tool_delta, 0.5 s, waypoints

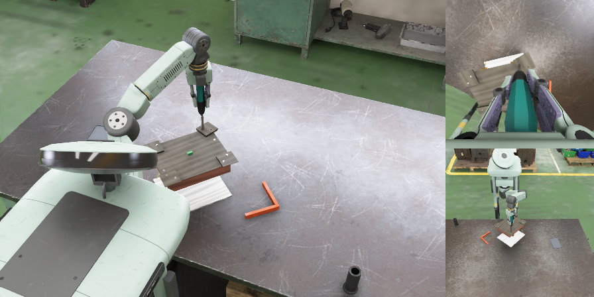R -92 1116 1421, 1 100 1, 98 -2 21, 27. Base. Camera 1448, -1 69 73, 100 1 0

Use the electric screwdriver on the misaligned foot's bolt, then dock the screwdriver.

R501502499500498555473
